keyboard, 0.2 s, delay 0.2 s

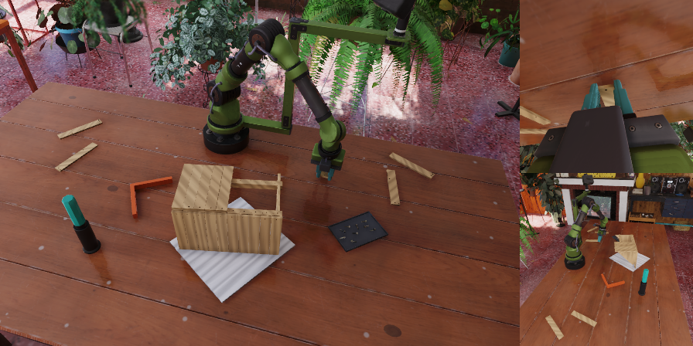R 234 853 879, 7 97 22, -94 -1 33, 27. Camera 887, 2 70 72, 100 -2 0

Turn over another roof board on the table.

> f4 k2 z11
